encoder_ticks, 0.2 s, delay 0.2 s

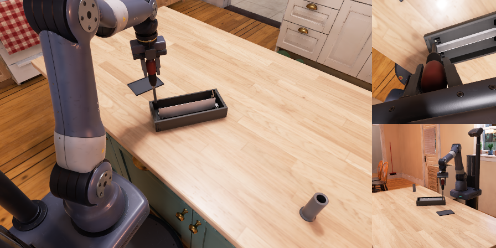R joints -16 26 80 -1 75 -32, 491 121 221, 0 -2 -100, 74 -67 1, 34. Torso joints 430. Base. Camera -71 -369 748, 58 35 -74, 53 -85 0
1867,2344,2956,2041,2896,1688,34,430,0,0,2048

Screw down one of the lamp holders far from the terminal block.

1875,2352,2975,2041,2869,1681,0,430,0,0,2048
